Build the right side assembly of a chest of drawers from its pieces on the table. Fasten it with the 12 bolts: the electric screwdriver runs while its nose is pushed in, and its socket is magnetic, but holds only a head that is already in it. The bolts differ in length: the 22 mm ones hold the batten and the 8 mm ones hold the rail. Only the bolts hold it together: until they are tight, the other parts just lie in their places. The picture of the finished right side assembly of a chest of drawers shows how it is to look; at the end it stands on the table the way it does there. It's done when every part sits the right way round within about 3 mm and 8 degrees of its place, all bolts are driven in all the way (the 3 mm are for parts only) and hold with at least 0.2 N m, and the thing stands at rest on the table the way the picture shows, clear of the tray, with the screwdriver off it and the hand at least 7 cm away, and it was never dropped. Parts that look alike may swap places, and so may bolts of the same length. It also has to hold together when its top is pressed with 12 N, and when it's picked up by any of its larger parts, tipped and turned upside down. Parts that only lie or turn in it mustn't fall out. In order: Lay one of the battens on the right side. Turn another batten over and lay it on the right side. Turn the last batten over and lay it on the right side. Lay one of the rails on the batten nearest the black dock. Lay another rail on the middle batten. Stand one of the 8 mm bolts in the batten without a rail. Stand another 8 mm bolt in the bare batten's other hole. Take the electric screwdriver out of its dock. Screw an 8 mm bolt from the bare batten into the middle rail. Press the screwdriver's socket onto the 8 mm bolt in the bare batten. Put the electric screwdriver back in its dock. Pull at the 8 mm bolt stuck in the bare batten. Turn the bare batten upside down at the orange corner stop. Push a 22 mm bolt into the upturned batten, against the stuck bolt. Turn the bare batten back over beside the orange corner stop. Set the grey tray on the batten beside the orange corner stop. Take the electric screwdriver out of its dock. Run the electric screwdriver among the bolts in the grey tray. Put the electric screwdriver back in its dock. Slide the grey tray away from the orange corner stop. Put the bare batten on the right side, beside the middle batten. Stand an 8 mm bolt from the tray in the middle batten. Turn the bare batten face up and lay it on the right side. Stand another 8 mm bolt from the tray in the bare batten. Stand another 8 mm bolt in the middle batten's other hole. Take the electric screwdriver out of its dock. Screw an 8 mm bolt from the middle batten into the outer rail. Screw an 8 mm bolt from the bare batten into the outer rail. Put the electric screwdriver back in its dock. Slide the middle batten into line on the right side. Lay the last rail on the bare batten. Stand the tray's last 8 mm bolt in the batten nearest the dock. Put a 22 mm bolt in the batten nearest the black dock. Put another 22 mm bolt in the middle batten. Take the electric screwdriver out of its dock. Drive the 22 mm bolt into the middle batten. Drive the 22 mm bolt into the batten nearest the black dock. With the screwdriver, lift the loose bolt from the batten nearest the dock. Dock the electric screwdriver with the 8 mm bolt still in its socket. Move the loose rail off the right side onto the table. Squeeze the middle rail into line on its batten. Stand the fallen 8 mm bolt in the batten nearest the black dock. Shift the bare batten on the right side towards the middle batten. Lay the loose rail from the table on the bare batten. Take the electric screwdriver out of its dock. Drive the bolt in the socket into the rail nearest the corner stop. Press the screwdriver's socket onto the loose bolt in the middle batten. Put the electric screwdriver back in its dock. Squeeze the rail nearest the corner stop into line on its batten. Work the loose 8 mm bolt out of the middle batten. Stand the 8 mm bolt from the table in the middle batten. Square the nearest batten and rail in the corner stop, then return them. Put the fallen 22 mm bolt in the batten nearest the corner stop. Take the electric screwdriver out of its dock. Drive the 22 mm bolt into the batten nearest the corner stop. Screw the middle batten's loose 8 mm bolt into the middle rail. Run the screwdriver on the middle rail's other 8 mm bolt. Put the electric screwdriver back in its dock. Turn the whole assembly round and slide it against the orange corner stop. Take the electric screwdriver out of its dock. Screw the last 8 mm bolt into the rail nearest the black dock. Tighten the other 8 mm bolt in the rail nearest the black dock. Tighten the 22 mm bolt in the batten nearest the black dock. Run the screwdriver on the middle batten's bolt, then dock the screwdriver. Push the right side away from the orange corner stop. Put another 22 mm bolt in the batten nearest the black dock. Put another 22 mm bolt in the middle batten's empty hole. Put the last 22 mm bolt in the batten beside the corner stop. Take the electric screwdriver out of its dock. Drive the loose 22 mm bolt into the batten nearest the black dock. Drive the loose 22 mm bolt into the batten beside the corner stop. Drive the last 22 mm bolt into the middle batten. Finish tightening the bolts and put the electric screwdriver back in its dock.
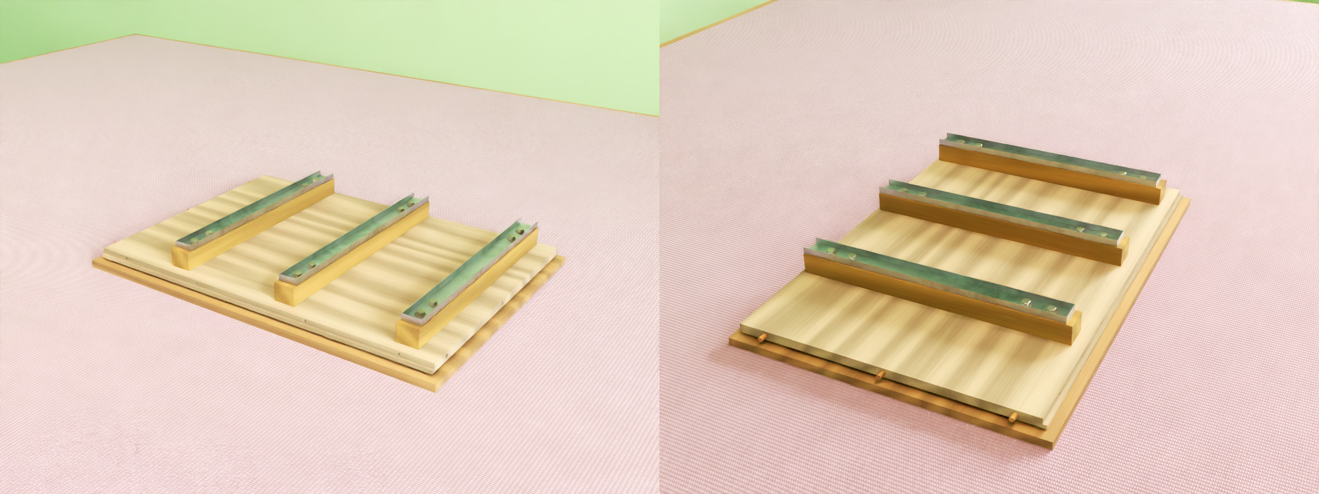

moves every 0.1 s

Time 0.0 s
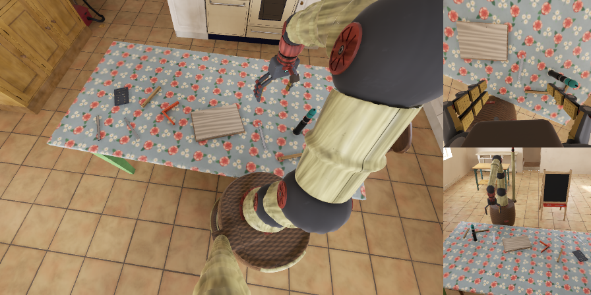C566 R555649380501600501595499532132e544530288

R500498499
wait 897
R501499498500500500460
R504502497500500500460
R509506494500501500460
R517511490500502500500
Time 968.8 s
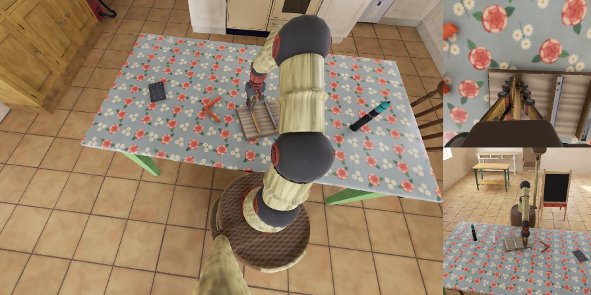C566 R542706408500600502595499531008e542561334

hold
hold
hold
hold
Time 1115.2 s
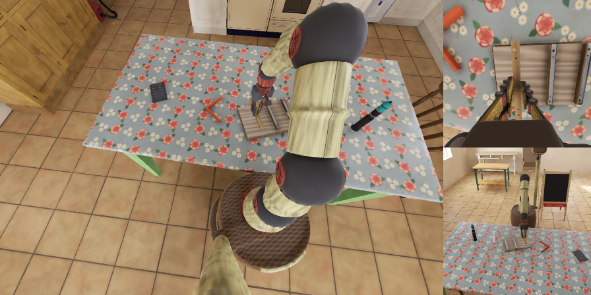C566 R546694391500600501597500523016e542548318

B520537500
B525544500
B528550501
B530556501
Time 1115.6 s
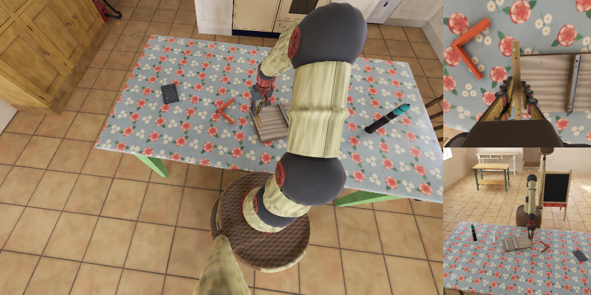C566 R547694391501600501597499523016e540548319

B532559500
B533559500
B532559501
B531556501
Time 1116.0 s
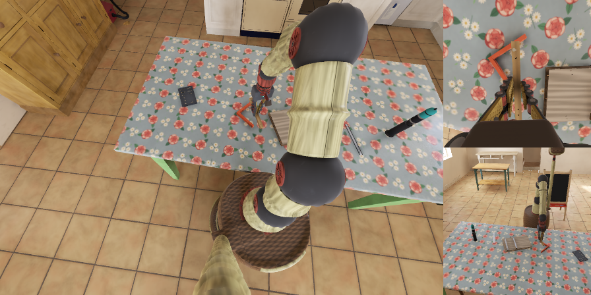C566 R548694390501600501597499523016e544548318

B529552500
B525546500
B521538500
B516530500
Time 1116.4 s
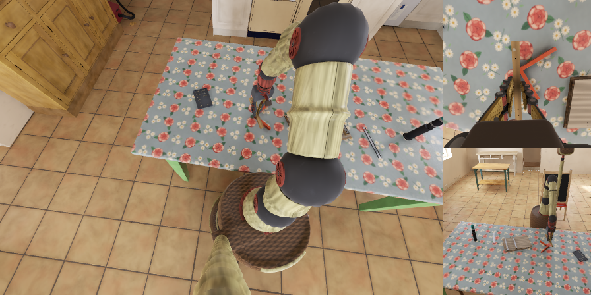C566 R548694390501600501597499523016e545548317

B511520500
B506510500
hold
hold
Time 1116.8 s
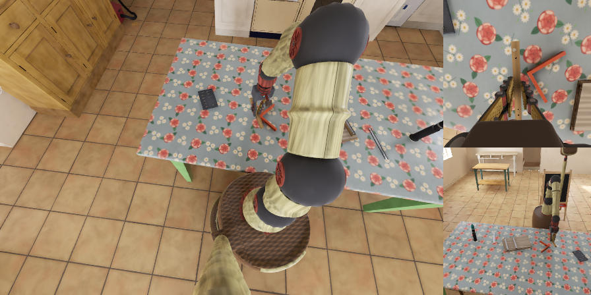C566 R548694390501600501597499523016e545548317

hold
hold
hold
hold
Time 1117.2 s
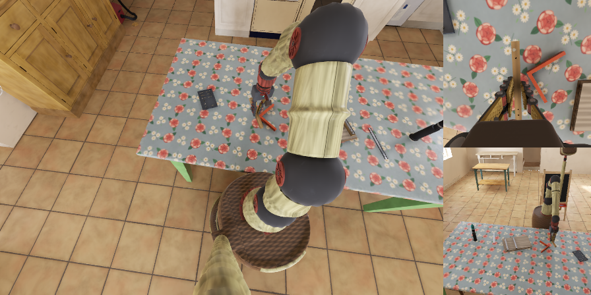C566 R547694390501600501597499523016e544548318

hold
hold
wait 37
R500498499
R500496499
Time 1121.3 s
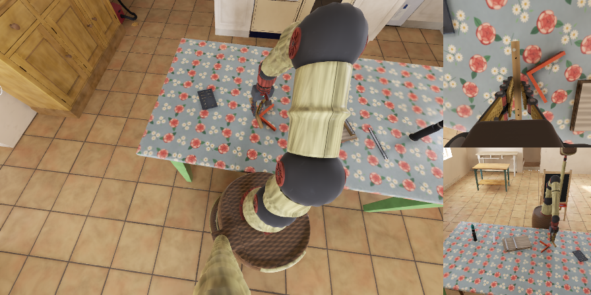C566 R547694390501600501597499523016e544548318

R501493499500500501500
R503491500499501504500
R507490501498502508500
R512492503497503514500
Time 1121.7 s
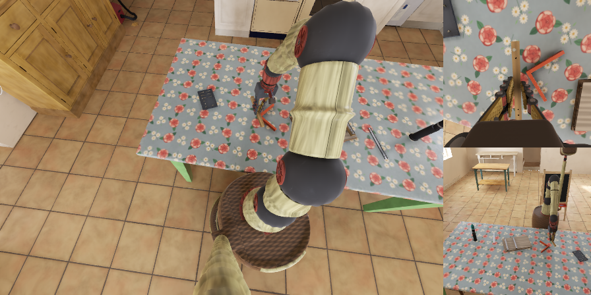C566 R550691391492600499597508522016e546548317

R517495504496505519500
R521500505496506523500
R522503506496506526500
R522504506497506527500
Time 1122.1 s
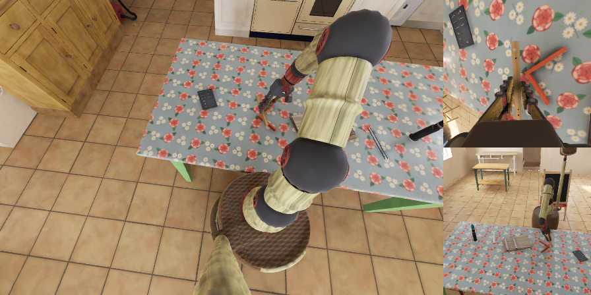C566 R557691393464593495592537513016e560554324

R522504505498507527500
R521505504498507527500
R521506503499507528500
R520507504499507527500
